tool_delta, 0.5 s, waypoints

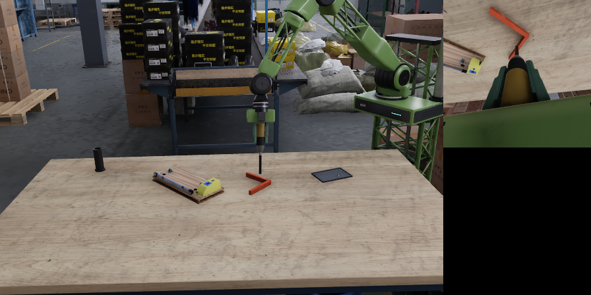R 138 669 1736, -3 95 -32, 100 5 5, 34. Base. Camera 845, -1 37 93, 100 3 0

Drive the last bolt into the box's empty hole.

R524560499482493565490
